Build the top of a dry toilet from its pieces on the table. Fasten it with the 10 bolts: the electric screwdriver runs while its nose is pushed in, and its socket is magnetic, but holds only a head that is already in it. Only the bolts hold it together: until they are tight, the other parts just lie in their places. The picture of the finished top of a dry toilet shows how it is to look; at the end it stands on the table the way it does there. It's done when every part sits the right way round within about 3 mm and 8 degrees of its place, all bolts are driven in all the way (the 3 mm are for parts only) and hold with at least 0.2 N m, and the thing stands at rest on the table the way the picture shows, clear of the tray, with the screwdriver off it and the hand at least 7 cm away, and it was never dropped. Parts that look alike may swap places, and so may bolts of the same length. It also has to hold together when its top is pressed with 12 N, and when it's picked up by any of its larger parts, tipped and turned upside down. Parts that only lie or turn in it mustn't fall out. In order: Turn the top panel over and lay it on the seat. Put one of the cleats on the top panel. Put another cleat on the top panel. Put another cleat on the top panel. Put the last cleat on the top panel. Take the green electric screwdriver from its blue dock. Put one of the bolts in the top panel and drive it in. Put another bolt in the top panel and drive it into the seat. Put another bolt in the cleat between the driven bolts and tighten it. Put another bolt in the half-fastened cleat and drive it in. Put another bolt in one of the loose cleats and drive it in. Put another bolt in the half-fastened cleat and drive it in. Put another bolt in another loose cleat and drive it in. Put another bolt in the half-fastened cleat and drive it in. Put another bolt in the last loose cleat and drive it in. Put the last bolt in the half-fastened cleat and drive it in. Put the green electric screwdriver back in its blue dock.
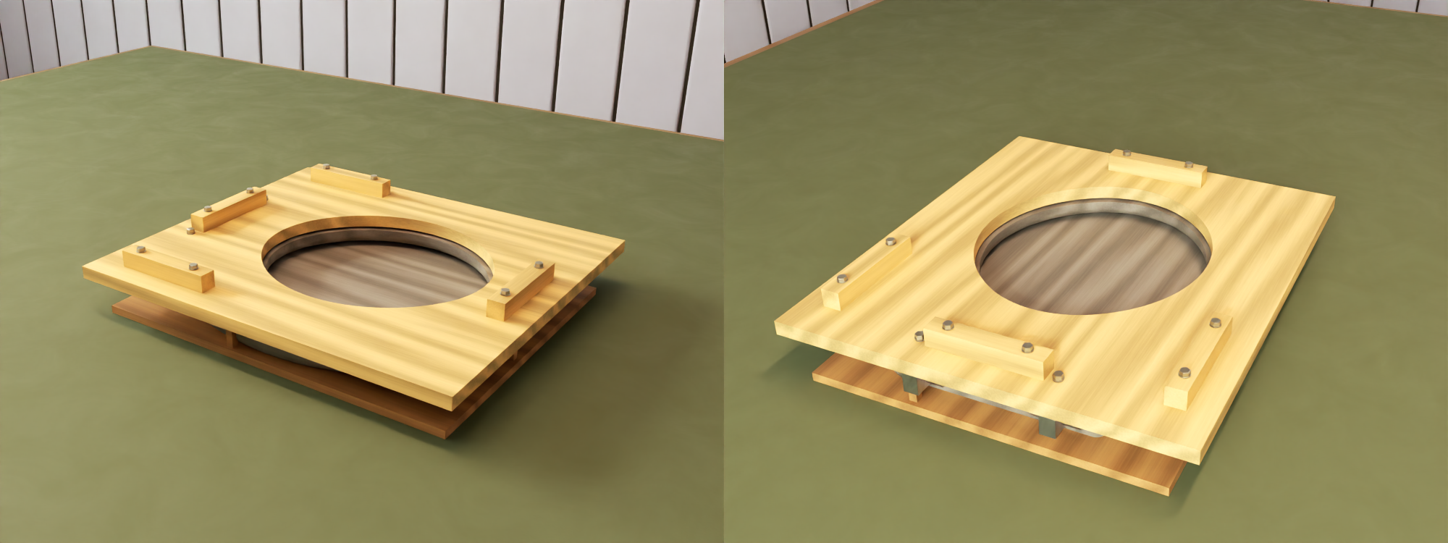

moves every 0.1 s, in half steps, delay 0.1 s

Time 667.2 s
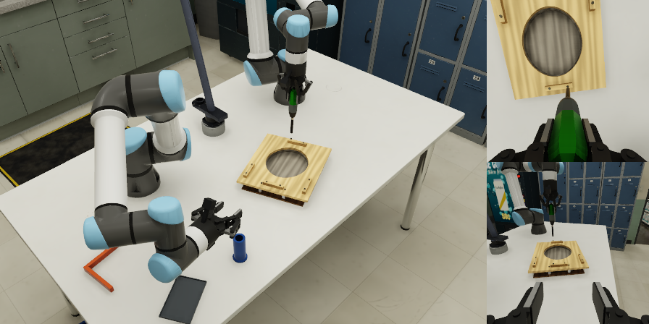C541 R484738478551521584586500448054 L541738617499600500415499553030

hold
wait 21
L500500500
L500508500
L500518500
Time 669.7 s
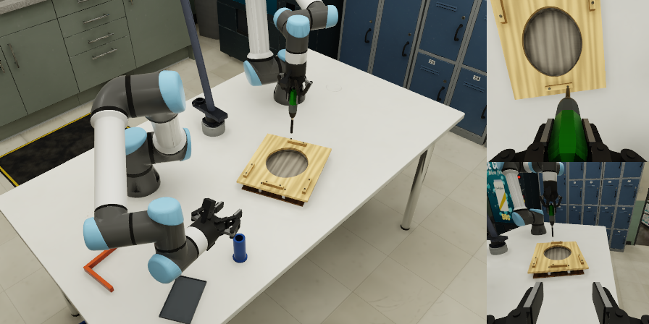C541 R484738477551521584585500448054 L541739617499600500415499553030

L500524500
L501524498
L500518500
L500512500
